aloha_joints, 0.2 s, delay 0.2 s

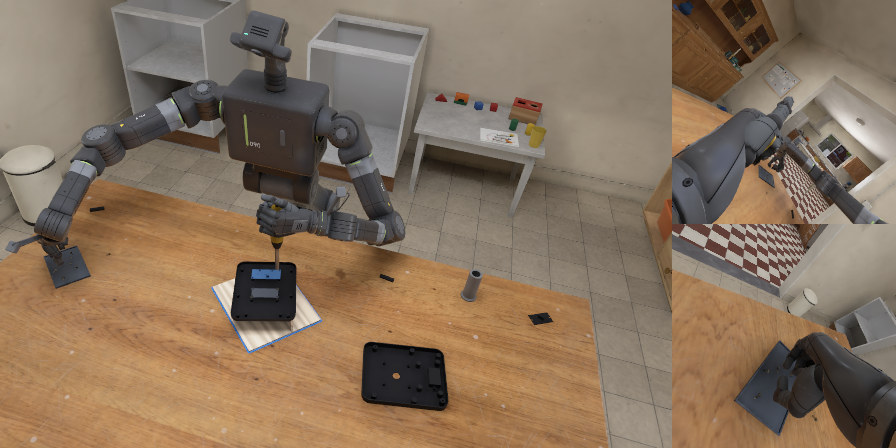R joints 74 44 -79 58 54 -107 130, 516 -481 50, -3 4 -100, -49 -87 -2, 4, tips 17 33 106, 18 61 108, 6 44 74, -10 40 66, -21 39 60. L joints 18 33 -4 121 112 -46 35, 397 101 344, -26 -96 12, -95 23 -19, 0, tips 66 -95 79, 22 -43 78, 5 -39 76, -11 -39 75, -29 -46 75. Torso joints 262. Base. Camera 1317 509 1126, -75 -17 -65, -28 96 7
[0.308, 0.576, -0.063, 2.119, 1.961, -0.808, 0.610, 0.00, 0.066, -0.095, 0.079, 0.022, -0.043, 0.078, 0.005, -0.039, 0.076, -0.011, -0.039, 0.075, -0.029, -0.046, 0.075, 1.296, 0.775, -1.370, 1.014, 0.944, -1.859, 2.269, 0.04, 0.017, 0.033, 0.106, 0.018, 0.061, 0.108, 0.006, 0.044, 0.074, -0.010, 0.040, 0.066, -0.021, 0.039, 0.060, 0.262, 0.000, 0.000, 0.000]

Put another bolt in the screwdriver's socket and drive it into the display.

[0.312, 0.582, -0.065, 2.121, 1.958, -0.808, 0.614, 0.00, 0.065, -0.096, 0.080, 0.022, -0.043, 0.074, 0.005, -0.040, 0.071, -0.011, -0.041, 0.071, -0.029, -0.046, 0.073, 1.259, 0.748, -1.368, 0.947, 0.919, -1.819, 2.323, 0.04, 0.017, 0.033, 0.107, 0.018, 0.060, 0.107, 0.006, 0.044, 0.074, -0.010, 0.040, 0.066, -0.021, 0.039, 0.060, 0.262, 0.000, 0.000, 0.000]
